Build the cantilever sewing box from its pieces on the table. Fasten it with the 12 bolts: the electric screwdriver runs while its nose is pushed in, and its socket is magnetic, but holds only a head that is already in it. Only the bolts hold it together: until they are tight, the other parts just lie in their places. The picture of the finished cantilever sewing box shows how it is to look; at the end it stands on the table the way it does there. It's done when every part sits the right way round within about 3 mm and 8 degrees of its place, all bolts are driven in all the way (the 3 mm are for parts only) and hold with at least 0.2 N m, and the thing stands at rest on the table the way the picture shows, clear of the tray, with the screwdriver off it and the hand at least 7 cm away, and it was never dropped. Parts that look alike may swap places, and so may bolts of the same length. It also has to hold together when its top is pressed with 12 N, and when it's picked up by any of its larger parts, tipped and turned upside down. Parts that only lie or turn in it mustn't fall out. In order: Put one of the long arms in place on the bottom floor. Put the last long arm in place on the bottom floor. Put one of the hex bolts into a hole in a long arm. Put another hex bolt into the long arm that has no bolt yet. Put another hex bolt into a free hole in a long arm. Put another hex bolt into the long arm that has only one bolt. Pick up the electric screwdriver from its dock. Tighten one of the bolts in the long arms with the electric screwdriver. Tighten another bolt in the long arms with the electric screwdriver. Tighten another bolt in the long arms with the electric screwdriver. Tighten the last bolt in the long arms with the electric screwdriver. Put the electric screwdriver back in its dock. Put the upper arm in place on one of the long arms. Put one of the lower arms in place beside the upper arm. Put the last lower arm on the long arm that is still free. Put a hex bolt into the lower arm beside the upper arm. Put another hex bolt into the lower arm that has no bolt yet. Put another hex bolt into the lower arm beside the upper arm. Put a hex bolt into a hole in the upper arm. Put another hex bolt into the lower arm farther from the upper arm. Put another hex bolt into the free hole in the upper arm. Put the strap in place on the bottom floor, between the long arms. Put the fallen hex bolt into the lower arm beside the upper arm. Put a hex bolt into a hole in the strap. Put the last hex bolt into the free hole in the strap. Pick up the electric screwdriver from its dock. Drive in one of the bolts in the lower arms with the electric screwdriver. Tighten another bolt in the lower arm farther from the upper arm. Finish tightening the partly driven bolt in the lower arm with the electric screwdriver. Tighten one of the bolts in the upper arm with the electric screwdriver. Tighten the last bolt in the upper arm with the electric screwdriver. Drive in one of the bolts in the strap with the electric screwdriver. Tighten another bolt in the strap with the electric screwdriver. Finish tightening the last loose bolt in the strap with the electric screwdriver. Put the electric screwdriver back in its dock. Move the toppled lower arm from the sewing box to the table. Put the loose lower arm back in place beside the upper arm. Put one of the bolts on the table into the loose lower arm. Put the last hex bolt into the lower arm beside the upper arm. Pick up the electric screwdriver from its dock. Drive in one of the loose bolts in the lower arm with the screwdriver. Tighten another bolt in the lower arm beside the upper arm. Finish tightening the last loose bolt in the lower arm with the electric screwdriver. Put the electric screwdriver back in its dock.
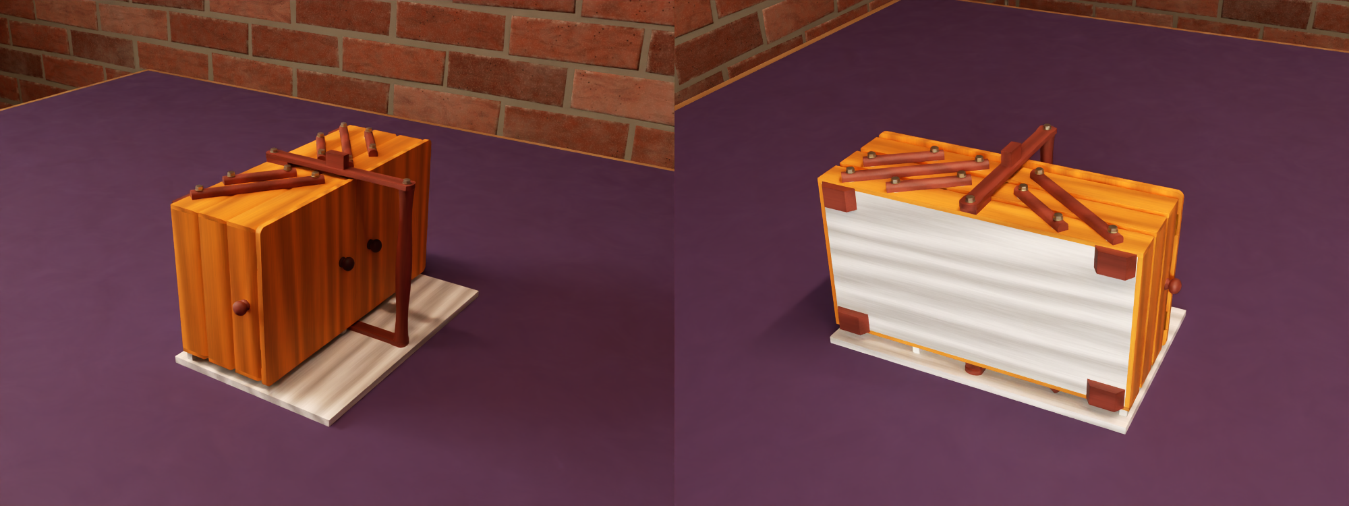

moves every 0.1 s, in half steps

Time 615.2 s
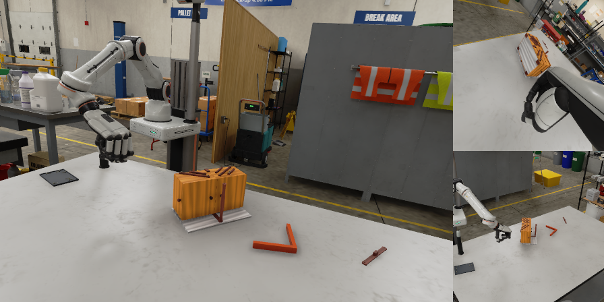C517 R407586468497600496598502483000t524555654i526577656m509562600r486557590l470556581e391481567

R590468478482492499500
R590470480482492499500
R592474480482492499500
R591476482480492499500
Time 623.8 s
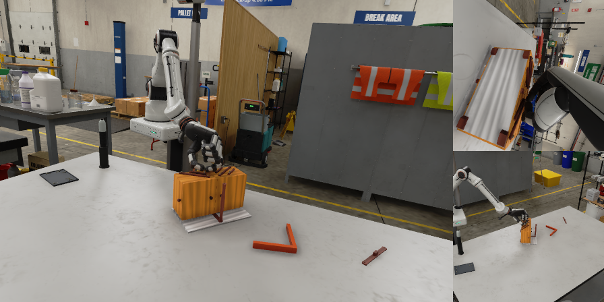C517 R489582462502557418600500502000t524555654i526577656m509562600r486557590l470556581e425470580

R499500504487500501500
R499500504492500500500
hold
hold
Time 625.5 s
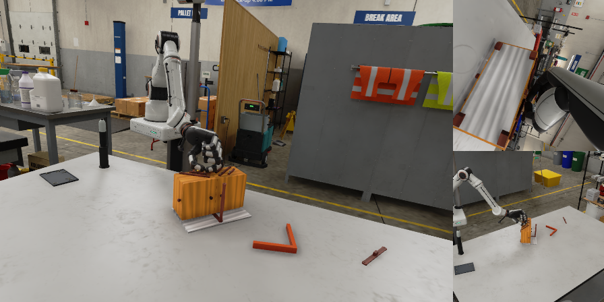C517 R489583463502543410600500503000t524555654i526577656m509562600r486557590l470556581e427472579

hold
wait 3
Rt500499500i500501500
Rt500498500i500502500
hold
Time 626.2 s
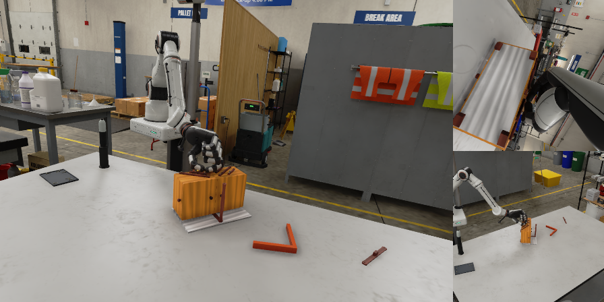C517 R489583463502543410600500503000t524555654i526578656m509562600r486557590l470556581e427472579

Ri499503500m500500502r500500502l500500502
R499498504t500499500m500500504r500500503l500499503
R498496506m500500504
R498494508m500500503r500500502l500500502
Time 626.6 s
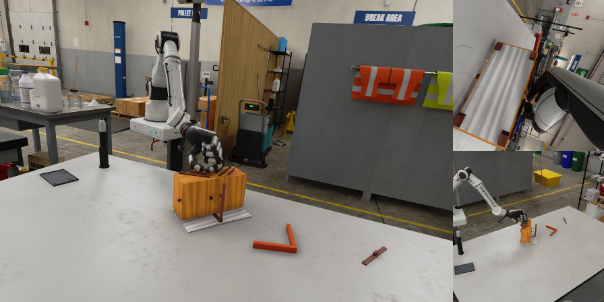C517 R489582463502543410600500503000t524553654i526581656m509562604r486557592l470555583e427472579

R497492510l500500501
R499494510
R500494508
R500492506504500501500
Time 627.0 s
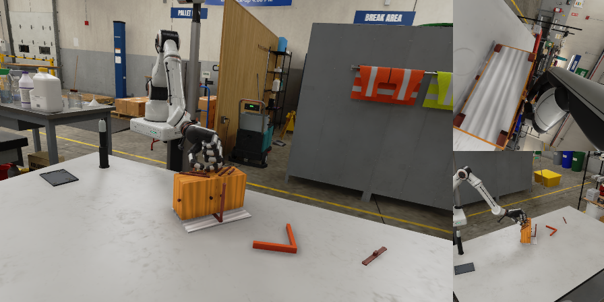C517 R489582465502543410600500503000t524553654i526581656m509561605r486557593l470555584e427471581

R500488500516500500500
R499486496529498499500
R498486493533500500500
R498486493533502500500
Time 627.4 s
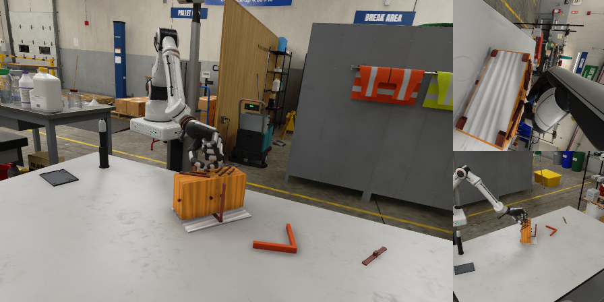C517 R489580464503558419600500503000t524553654i526581656m509561605r486557593l470555584e425468582

R501482490533502498500
R502480486532500498500
R501484490529496499500
R495492495531494506500
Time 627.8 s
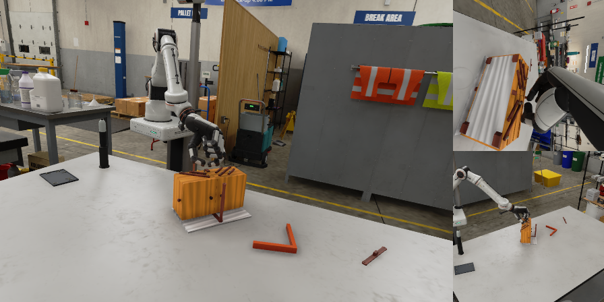C517 R490578462503575434600499504000t524553654i526581656m509562605r486557593l470555584e423470580

R494498500538500504500
R496496499539504500500
R497492495537504501500
R499490496535502501500
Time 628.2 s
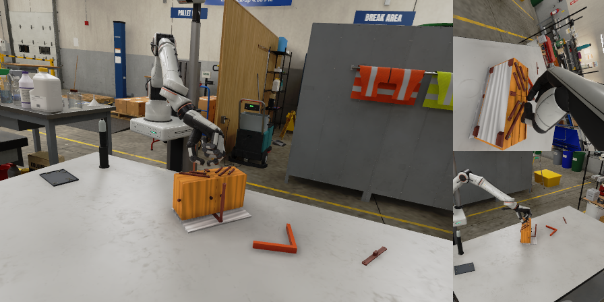C517 R489578462501590457600500504000t524553654i526581656m509562605r486557593l470555584e424476574

R499492496533502500500
R499494496527502499500
R500496500515500500500
hold
